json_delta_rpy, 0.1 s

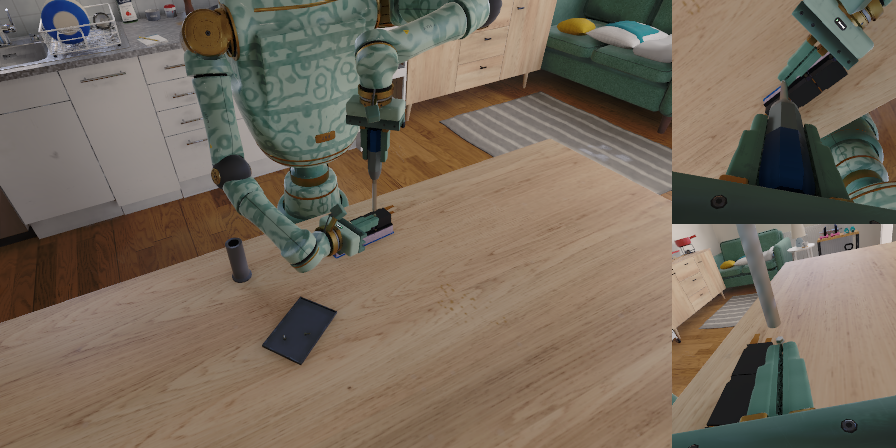R 424 -14 859, -25 95 -17, 97 25 0, 2. L 422 -5 1039, -1 0 -100, -74 -68 0, 29. Base. Camera 1135 -427 1517, -71 32 -63, 45 89 -5

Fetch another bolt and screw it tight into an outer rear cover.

{"right": {"grip": 0.00}, "left": {"position": {"x": -0.3, "y": 0.5, "z": -3.3}, "rotation": {"roll": 0.1, "pitch": 0.1, "yaw": 1.8}, "grip": 0.00}}
